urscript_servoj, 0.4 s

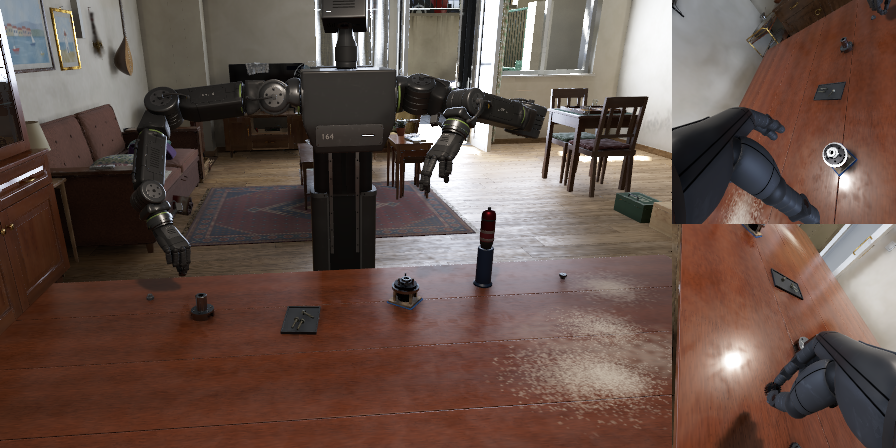R joints 8 90 -50 93 140 -29 -83, 375 -457 59, 0 0 -100, 72 70 0, 2, tips 13 28 104, 14 47 105, 5 37 56, -8 35 50, -18 34 45. L joints 61 64 -55 128 76 -68 15, 445 166 279, 0 0 -100, -70 71 0, 81, tips 13 10 103, 20 -89 104, 5 -90 105, -8 -33 56, -18 -33 50. Torso joints 750. Base. Camera 1563 -157 582, -94 7 -33, 8 100 -1
servoj([0.1476, 1.5671, -0.8667, 1.6188, 2.4451, -0.5110, -1.4527]) # right
rq_move(249) # right
set_thumb([0.013, 0.028, 0.104]) # right
set_index([0.014, 0.047, 0.105]) # right
set_middle([0.005, 0.037, 0.056]) # right
set_ring([-0.008, 0.035, 0.050]) # right
set_little([-0.018, 0.034, 0.045]) # right
servoj([1.0594, 1.1179, -0.9621, 2.2309, 1.3210, -1.1830, 0.2611]) # left
rq_move(0) # left
set_thumb([0.013, 0.010, 0.103]) # left
set_index([0.020, -0.089, 0.104]) # left
set_middle([0.005, -0.090, 0.105]) # left
set_ring([-0.008, -0.033, 0.056]) # left
set_little([-0.018, -0.033, 0.050]) # left
set_torso([0.750])
set_base([0.000, 0.000, 0.0000])

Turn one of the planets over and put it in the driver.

servoj([0.1479, 1.5747, -0.8666, 1.6372, 2.4303, -0.4998, -1.4336]) # right
rq_move(255) # right
set_thumb([0.014, 0.032, 0.103]) # right
set_index([0.014, 0.043, 0.104]) # right
set_middle([0.005, 0.036, 0.056]) # right
set_ring([-0.008, 0.034, 0.050]) # right
set_little([-0.018, 0.034, 0.044]) # right
servoj([1.0535, 1.1329, -0.9588, 2.2290, 1.3311, -1.1739, 0.2472]) # left
rq_move(2) # left
set_index([0.019, -0.089, 0.104]) # left
set_ring([-0.008, -0.034, 0.055]) # left
set_base([-0.001, -0.068, -0.0006])
